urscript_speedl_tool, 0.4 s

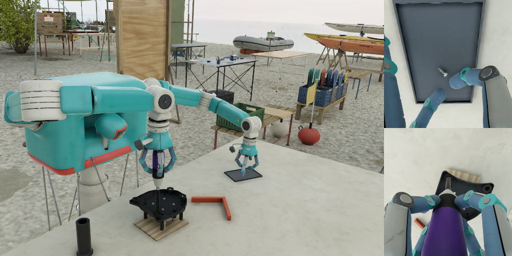R -80 430 879, 1 100 -1, -26 1 96, 28, tips 0 -22 120, 20 0 119, 0 19 119, -21 0 120. L 280 649 1381, -1 100 0, -94 -1 35, 11, tips 0 12 111, 93 0 111, 0 -12 111, -96 0 109. Base. Camera 675, 1 32 95, 100 -5 0

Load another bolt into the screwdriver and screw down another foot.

speedl(in_tool([0.000, 0.001, 0.009, 0.00, 0.00, 0.00]), a=5) # right
rq_move(229) # right
set_thumb([0.000, 0.000, 0.000]) # right
set_index([0.000, 0.000, 0.000]) # right
set_middle([0.000, 0.000, 0.000]) # right
set_ring([0.000, 0.000, 0.000]) # right
speedl(in_tool([0.000, 0.000, 0.000, 0.00, 0.00, 0.00]), a=5) # left
rq_move(233) # left
set_thumb([0.000, 0.000, 0.000]) # left
set_index([0.000, 0.000, 0.000]) # left
set_middle([0.000, 0.000, 0.000]) # left
set_ring([0.000, 0.000, 0.000]) # left
set_base([0.000, 0.000, 0.000])
